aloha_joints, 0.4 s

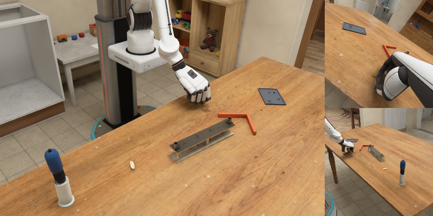R joints 22 21 130 -80 -27 72, 552 -74 -1, -2 14 -99, 99 14 0, 0, tips 24 57 155, 27 74 157, 9 63 94, -14 59 84, -30 58 76. Torso joints 448. Base. Camera 1260 -989 717, -60 58 -55, 69 72 1
[0.384, 0.361, 2.273, -1.391, -0.474, 1.262, 0.00, 0.024, 0.057, 0.155, 0.027, 0.074, 0.157, 0.009, 0.063, 0.094, -0.014, 0.059, 0.084, -0.030, 0.058, 0.076, 0.448, 0.000, 0.000, 0.000]

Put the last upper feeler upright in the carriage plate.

[0.383, 0.314, 2.273, -1.501, -0.473, 1.381, 0.00, 0.025, 0.060, 0.153, 0.027, 0.072, 0.155, 0.009, 0.062, 0.094, -0.014, 0.059, 0.084, -0.030, 0.058, 0.076, 0.448, 0.000, 0.000, 0.000]
